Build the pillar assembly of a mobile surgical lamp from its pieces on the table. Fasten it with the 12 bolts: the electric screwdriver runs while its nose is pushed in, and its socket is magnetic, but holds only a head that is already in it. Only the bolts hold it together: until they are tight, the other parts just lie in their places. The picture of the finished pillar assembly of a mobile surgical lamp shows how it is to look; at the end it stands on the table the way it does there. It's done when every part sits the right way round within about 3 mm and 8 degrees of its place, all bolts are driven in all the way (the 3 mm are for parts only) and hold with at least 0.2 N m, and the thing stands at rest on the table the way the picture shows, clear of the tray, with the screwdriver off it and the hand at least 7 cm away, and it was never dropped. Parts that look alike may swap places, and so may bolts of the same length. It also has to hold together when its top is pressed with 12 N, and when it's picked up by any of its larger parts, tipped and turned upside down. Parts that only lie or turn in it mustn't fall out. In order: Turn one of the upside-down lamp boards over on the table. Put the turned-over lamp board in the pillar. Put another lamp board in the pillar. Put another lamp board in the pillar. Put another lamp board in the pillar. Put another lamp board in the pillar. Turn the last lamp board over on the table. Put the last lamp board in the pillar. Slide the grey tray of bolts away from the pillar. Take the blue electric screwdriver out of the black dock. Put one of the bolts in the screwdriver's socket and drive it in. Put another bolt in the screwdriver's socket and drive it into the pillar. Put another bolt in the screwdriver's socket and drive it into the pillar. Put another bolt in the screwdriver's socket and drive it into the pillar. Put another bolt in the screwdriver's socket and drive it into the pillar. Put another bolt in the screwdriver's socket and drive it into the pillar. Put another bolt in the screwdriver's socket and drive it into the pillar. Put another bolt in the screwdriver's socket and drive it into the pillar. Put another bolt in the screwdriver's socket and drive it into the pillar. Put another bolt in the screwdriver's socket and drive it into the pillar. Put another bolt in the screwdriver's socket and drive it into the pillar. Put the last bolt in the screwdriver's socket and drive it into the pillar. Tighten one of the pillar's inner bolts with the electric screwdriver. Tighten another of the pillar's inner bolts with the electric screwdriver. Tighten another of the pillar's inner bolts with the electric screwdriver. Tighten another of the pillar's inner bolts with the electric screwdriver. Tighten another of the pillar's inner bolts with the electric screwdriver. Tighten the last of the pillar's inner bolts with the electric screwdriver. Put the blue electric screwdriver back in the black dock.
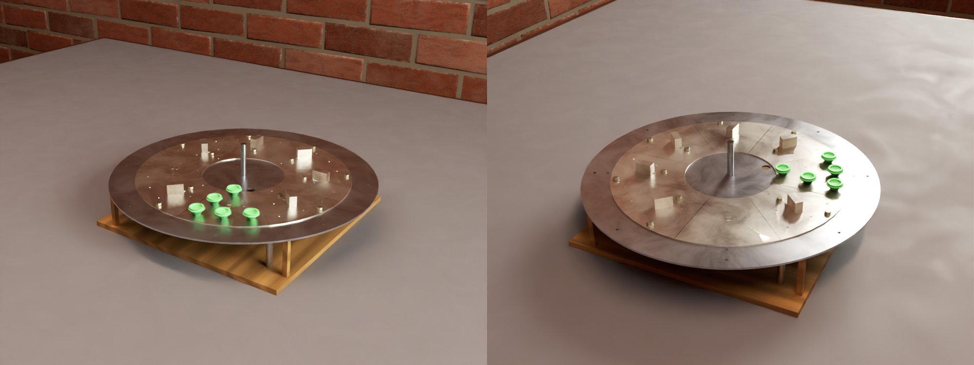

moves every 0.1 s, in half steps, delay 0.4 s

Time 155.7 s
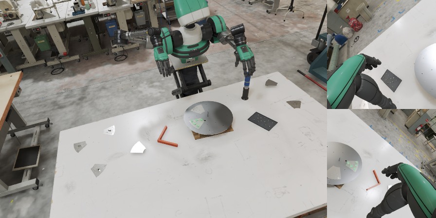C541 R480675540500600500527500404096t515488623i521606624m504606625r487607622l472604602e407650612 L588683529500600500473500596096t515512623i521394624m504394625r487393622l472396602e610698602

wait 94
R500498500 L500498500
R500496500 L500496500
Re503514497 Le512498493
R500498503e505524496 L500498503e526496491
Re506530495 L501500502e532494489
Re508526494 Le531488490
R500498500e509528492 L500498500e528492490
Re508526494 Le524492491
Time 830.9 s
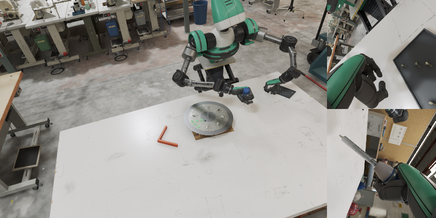C541 R597724500540538417592485537000t535564603i520537569m506535569r491531565l479530563e500726586 L653762566480596479565498424002t517466606i518440608m507456574r490460566l479461560e698707634

R406478484473514515500 L519500523507544481500e490472482
R416492484479512512500i500508489m500508489 L517500520507538484500e492464484
R440510487488508507500 L514500517507530486500e493466485
R466526494495504504500 L510498512504524489500e495470491
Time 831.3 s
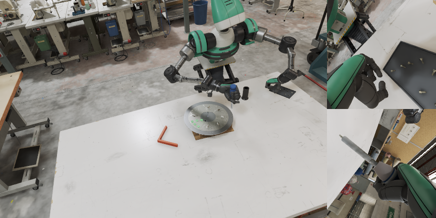C541 R576716497526520406596504528000t535564603i520537569m505535569r491531565l479530563e486721594 L658763572488599493533497406002t517466606i518440608m507456574r490460566l479461560e694705628

R487522497 L506500508502514493500
Rr498509488l500509485
Ri501507488
R498498501
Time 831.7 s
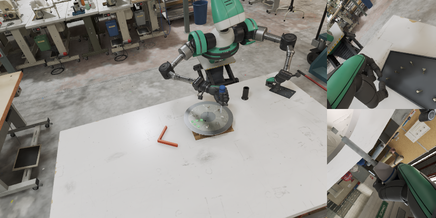C541 R560716494519508402597514520000t535564602i519537569m505535569r491531565l479530563e477716601 L662763576498600500507500400002t517466606i518440608m507456574r490460566l479461560e692698624

hold
Rr499509488
Ri502507488
hold
hold
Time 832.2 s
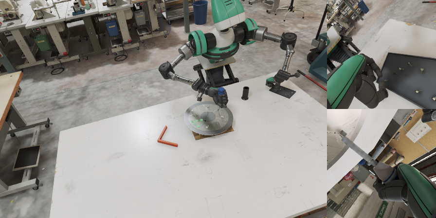C541 R559718494518508402597514519000t535564602i519537569m505535569r490531565l479530563e476716602 L663763576500600500503500400002t517466606i518440608m507456574r490460566l479461560e692697624

hold
Rl499509485
hold
Rr499509488
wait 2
Ri501507488
hold
R500500500
R500504500l500509485
R498506501
R497504500
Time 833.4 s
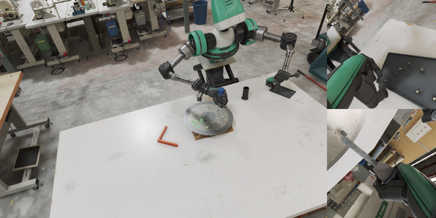C541 R559718494518508402597514519000t535564602i520537569m505535569r491531565l479530563e476716602 L663763576500600500503500400002t517466606i518440608m507456574r490460566l479461560e692697624

R497502500
R498502501m501508489
R500502503
R498500501
